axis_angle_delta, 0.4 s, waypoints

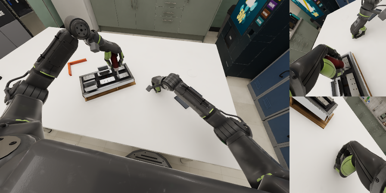R 531 39 -6, 5 3 -100, 85 53 6, 0, tips 18 40 104, 19 54 106, 6 44 67, -10 42 60, -22 40 54. L 515 258 172, 0 4 -100, -70 72 3, 25, tips 16 -22 124, 25 -61 126, 6 -63 125, -10 -44 56, -22 -42 51. Base. Head 12 56. Camera 90 15 554, 55 12 -83, 21 -98 0

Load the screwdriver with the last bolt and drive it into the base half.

right position: 0.0 -0.1 0.4; rotation: -0.76 0.64 -0.13 0.3; thumb: 0.0 0.2 0.0; index: 0.0 -0.2 0.0; middle: 0.0 0.0 -0.1; ring: 0.0 0.0 -0.1; little: 0.0 0.1 -0.1
left position: 0.0 0.1 -0.7; rotation: 0.77 0.60 -0.20 0.5; gripper: 1.0; thumb: -0.6 -2.8 -0.9; index: -0.3 1.2 -0.4; middle: 0.0 1.3 -0.5; ring: 0.0 0.1 -0.1; little: 0.1 0.1 0.1
base: 0.0 0.0 0.0
